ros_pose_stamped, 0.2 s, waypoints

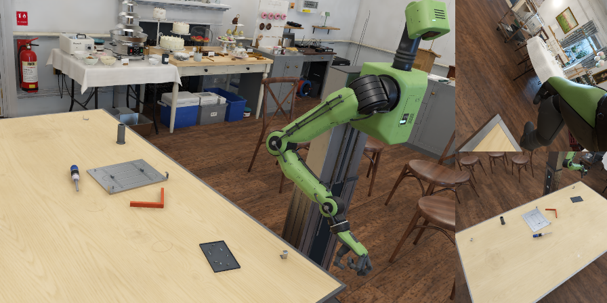R 258 -251 831, 24 -27 -93, 92 39 12, 25, tips 16 19 106, 16 75 107, 6 44 75, -10 40 66. Base. Camera 824 -1263 1657, -72 56 -40, 55 82 15
pose: {position: {x: 0.2577, y: -0.2511, z: 0.8312}, orientation: {x: 0.553, y: 0.813, z: -0.045, w: 0.175}}
gripper: {position: 0.0248}
thumb: {thumb_x: 0.0161, thumb_y: 0.0195, thumb_z: 0.1061}
index: {index_x: 0.0165, index_y: 0.0747, index_z: 0.1071}
middle: {middle_x: 0.0064, middle_y: 0.0438, middle_z: 0.0745}
ring: {ring_x: -0.0099, ring_y: 0.0400, ring_z: 0.0662}
base: {forward: 0.0000, left: 0.0000, turn_left: 0.000}

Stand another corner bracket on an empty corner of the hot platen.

pose: {position: {x: 0.2541, y: -0.2562, z: 0.8291}, orientation: {x: 0.556, y: 0.813, z: -0.048, w: 0.167}}
gripper: {position: 0.0250}
thumb: {thumb_x: 0.0160, thumb_y: 0.0187, thumb_z: 0.1064}
index: {index_x: 0.0165, index_y: 0.0749, index_z: 0.1072}
middle: {middle_x: 0.0064, middle_y: 0.0439, middle_z: 0.0749}
ring: {ring_x: -0.0099, ring_y: 0.0400, ring_z: 0.0665}
base: {forward: -0.0001, left: 0.0000, turn_left: -0.115}
